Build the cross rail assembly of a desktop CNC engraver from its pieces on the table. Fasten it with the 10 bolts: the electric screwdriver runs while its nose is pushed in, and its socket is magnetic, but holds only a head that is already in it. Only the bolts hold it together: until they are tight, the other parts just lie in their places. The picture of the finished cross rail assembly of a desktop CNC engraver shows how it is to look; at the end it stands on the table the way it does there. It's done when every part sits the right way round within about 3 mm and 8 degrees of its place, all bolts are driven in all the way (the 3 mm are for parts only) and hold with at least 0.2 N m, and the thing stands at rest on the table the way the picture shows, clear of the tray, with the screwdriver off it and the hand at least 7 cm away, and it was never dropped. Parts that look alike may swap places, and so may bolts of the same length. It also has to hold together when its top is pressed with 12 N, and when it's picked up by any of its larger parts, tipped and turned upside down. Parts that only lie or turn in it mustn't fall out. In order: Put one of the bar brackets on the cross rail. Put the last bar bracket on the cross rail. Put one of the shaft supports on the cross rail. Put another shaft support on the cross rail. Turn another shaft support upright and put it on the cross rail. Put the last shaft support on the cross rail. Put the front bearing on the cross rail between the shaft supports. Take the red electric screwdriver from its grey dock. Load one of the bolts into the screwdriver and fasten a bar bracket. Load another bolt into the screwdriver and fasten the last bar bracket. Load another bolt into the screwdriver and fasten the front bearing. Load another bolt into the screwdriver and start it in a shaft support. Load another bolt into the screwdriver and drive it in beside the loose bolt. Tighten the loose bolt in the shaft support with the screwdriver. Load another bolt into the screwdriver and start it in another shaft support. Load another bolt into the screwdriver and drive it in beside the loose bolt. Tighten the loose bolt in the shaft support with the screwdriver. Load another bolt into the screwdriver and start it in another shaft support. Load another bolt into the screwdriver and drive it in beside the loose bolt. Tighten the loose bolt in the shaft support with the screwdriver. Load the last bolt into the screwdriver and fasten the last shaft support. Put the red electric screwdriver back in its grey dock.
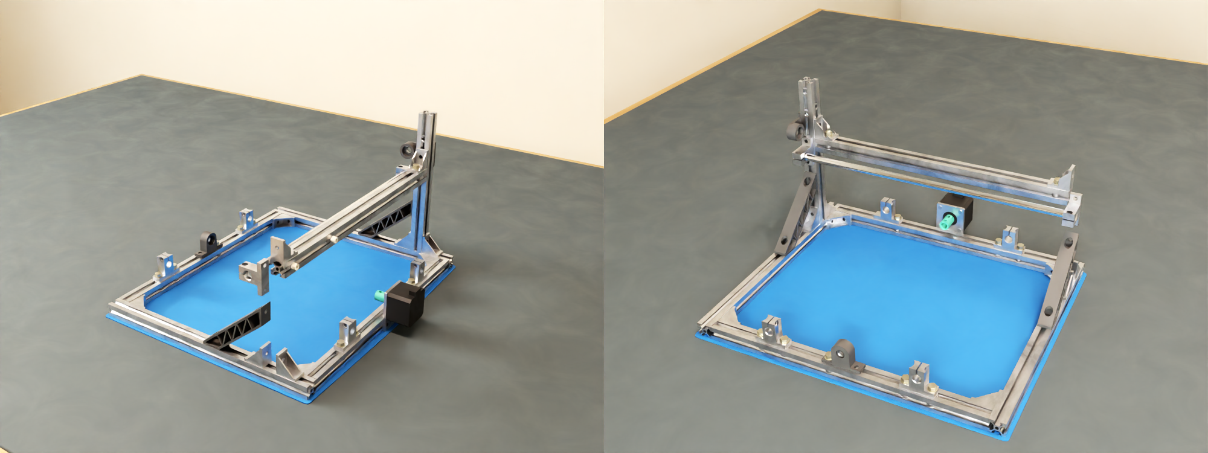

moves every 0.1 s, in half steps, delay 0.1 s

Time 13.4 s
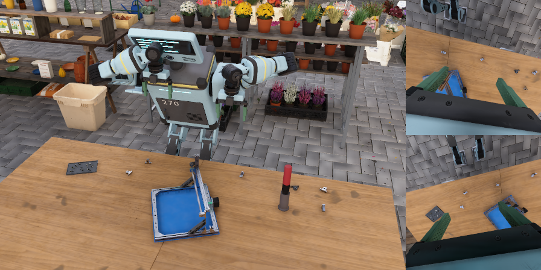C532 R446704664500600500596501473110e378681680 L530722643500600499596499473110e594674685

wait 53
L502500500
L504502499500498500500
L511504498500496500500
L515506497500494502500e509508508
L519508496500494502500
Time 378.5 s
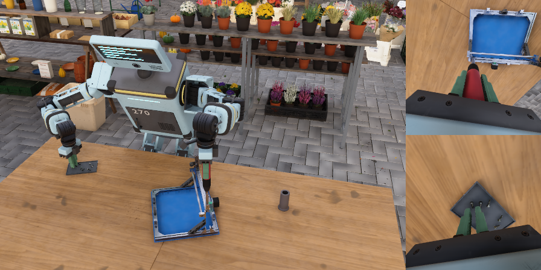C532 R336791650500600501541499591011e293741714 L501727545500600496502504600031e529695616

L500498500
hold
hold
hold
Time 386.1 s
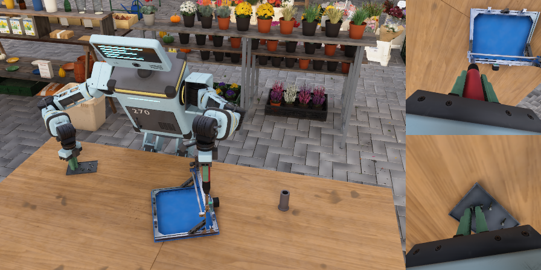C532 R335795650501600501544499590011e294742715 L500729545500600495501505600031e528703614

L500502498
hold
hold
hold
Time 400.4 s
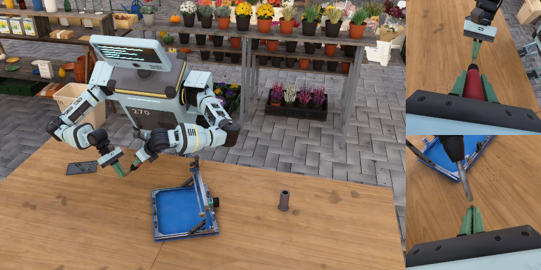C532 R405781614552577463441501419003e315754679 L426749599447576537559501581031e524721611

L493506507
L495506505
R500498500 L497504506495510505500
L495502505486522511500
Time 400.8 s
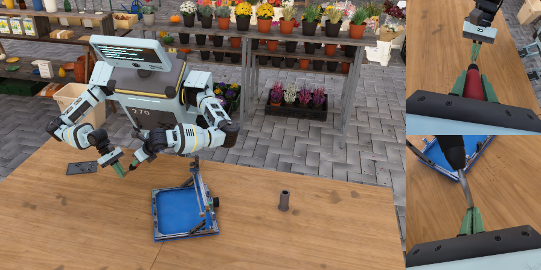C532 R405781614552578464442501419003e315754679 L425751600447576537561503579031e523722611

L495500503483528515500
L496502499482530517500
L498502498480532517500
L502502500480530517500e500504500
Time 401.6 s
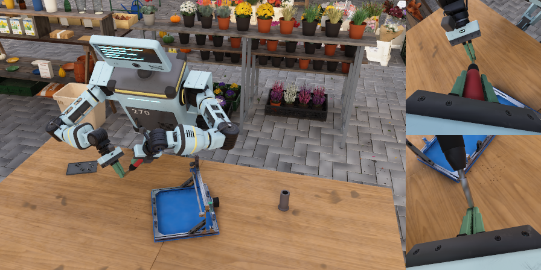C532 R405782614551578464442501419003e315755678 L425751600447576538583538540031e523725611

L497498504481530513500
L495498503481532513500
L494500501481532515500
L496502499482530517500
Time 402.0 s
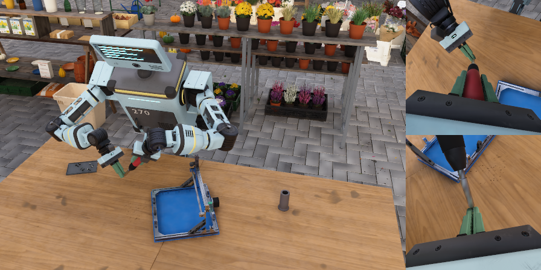C532 R405782614551578464442501419003e315754678 L425751601449577538586550514031e521726611

L498502498482530517500
L500502498483526513500e500500500
L500500502507490495500
L501502504538444473500
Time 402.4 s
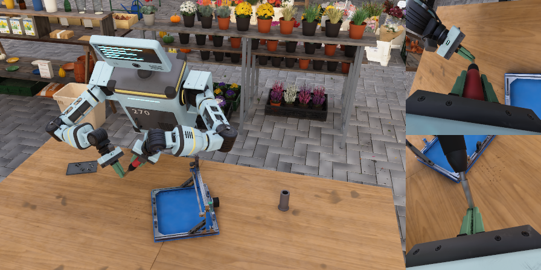C532 R405781614552578463441501419002e315755678 L425751600449577539583555501031e521727611

L499500504555418460500
L499500504557414458500
L497498504558414456500e506476499
L498500502557416458500
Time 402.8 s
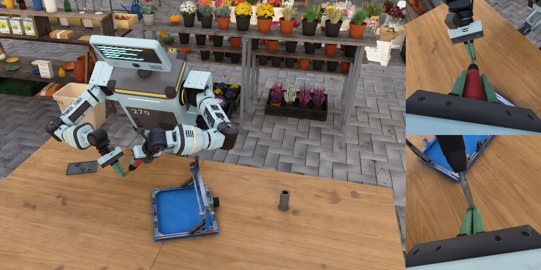C532 R405782614552578464442501419003e315754679 L425751601447576537571516568031e523723611

L498500502540444473500
R500498498500500500500 L500502502518476489500
R500498498
L498500502
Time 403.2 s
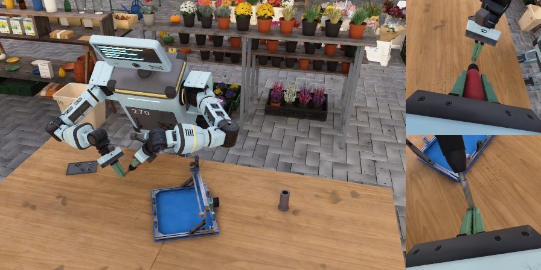C532 R405782614551578464442501419003e315754678 L424751601447576537551494586031e523722611

hold
hold
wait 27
R502500498498500500514
R502500498498500500509
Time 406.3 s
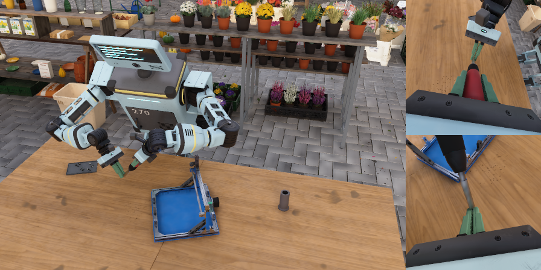C532 R405782614551578464442501419003e315754678 L424751601447576537551494586031e523722611

hold
hold
R498498500 L502496500
R493490505 L512486490500500500500
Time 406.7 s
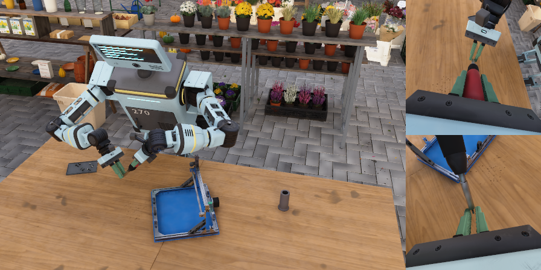C532 R405781614552577463442500419012e315754678 L424751601447576538552494585031e523722611

R486480509 L525474476499498496500
R460472517504500503500e468470518 L537466456493490482500
R432464523505500505504 L544468443488480467500
R408464523506500509500 L538472440484472456500
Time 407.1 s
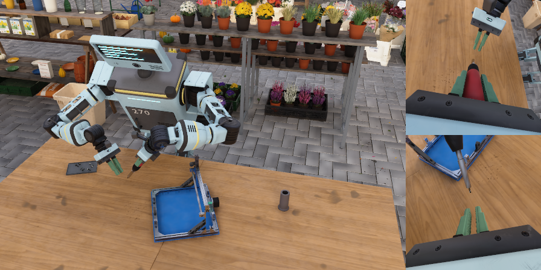C532 R396775617550579465442500419015e308749682 L432745593455584530544491589031e523715611

R396474520511500514500 L531480445481468451500
R391478517513500517500 L527486446477464453500e465440493
R391482517515500519504e464450538 L529494445474462454500
R393482518516500522500 L529506445475466460500e468460496
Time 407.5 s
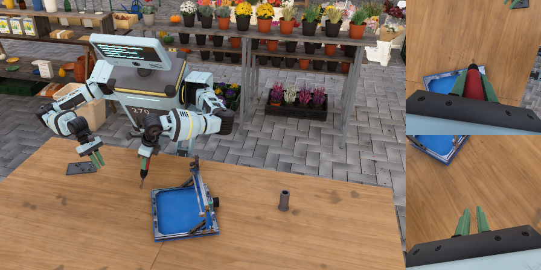C532 R373770621540587471441500419020e299737692 L438742581482598507517496599031e516703609

R392486520518500522503e475466526 L533526447478472465500
R387476515516500523500 L523524458483482480500e486488497
R388490519518500522503 L516542481
R386478512516500523500 L506516491
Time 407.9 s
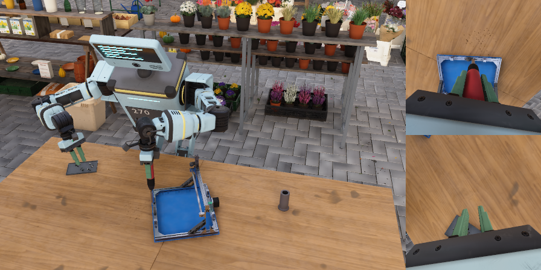C532 R346766625523596484442501419026e294729698 L443749572498600495503505600031e513701608

R389484515518500524504
R391478513516500522500
R393480518515500519500
R397480518513500519500
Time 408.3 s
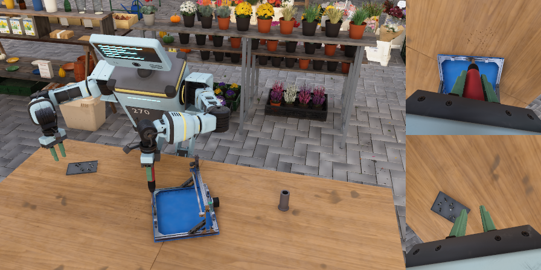C532 R326762628510599494442501419030e292724701 L444750572498600495503505600031e514702608

R403482516511500516500
R422488511508500512500
R446492508504500509500
R470494506
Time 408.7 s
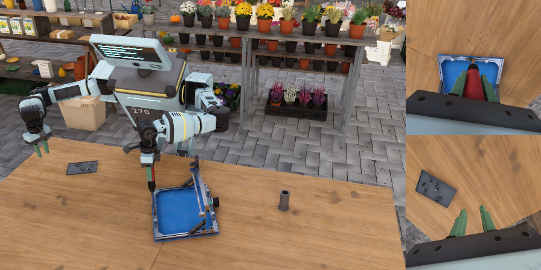C532 R309759630501600500442501419030e291722704 L444750572498600495503505600031e514702608

hold
R498500500
hold
hold
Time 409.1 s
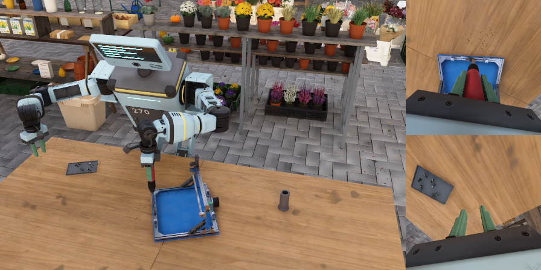C532 R307759630500600500442500419030e291722704 L444750572498600495503505600031e514702608

hold
hold
hold
hold
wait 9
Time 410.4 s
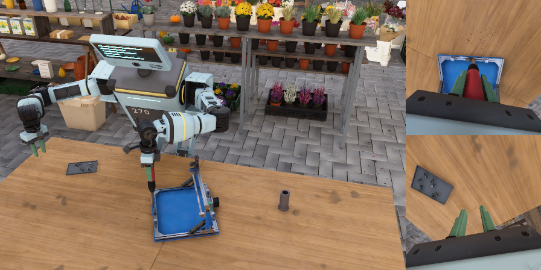C532 R307759630500600500442500419030e291722704 L444750572498600495503505600031e513702608

hold
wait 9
L500500500
L502504500
L504508499
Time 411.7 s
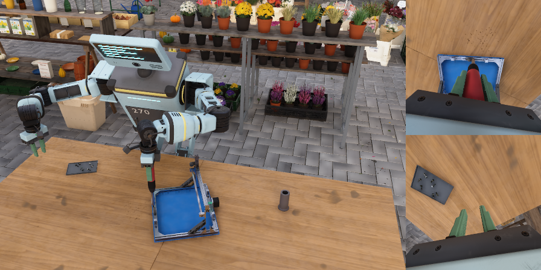C532 R307759630500600500442500419030e291722704 L444750572498600495503505600031e514702608

L506508499
L504508501
L500508500
L498510500
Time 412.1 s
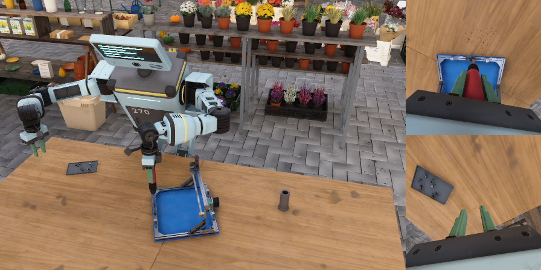C532 R307759630500600500442500419030e291722704 L445753572498600495503505600031e514704608

L500508500
L500508500
L500508498
L500510500
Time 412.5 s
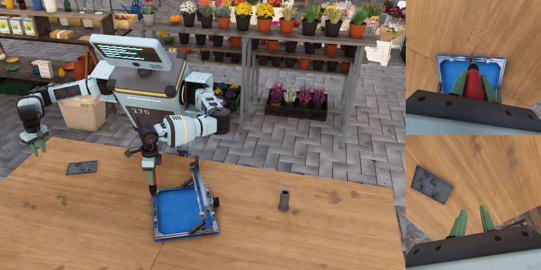C532 R307759630500600500442500419030e291722704 L444755572498600496503504600031e514705608

L500498500
hold
hold
hold
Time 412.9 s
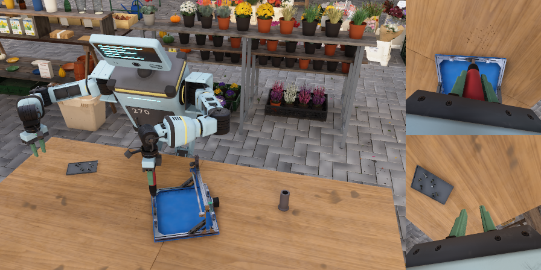C532 R307759630500600500442500419030e291722704 L444755572498600496503504600031e514705608

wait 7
L499500504
hold
L496502499
hold
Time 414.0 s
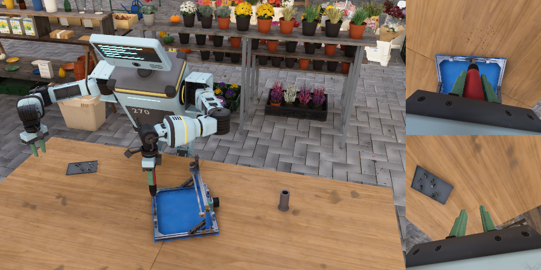C532 R307759630500600500442500419030e291722704 L444755572499600495503505600031e514705608

L499502496500500500500
L503500496
L505500497
L506500499
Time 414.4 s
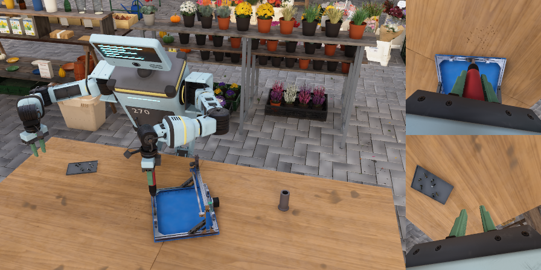C532 R307759630501600500442500419030e291722704 L444755572499600496503504600031e514705608

L504500503
L501500504
L497500504
L498500500
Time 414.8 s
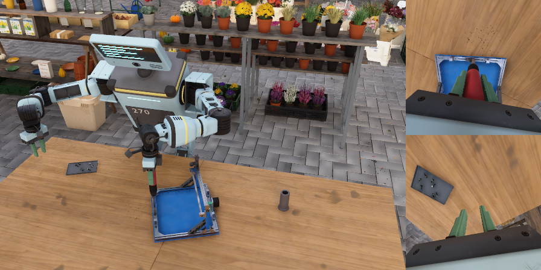C532 R307759630501600500442500419030e291722704 L445755572498600495503505600031e515705608

hold
L500500498
hold
hold
